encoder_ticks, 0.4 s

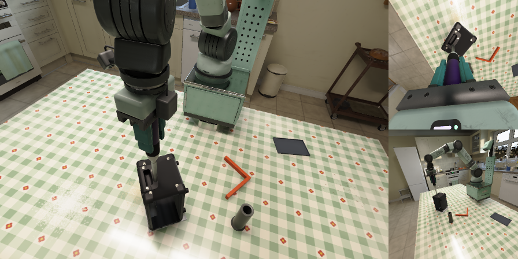R joints 16 32 21 80 -12 69 -76, 536 -52 367, 0 0 -100, -99 14 0, 30. Camera 764 76 651, -70 -14 -70, -28 95 9
2231,2416,2289,2964,1914,2836,1187,30

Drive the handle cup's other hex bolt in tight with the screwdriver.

2231,2419,2288,2972,1913,2825,1187,0
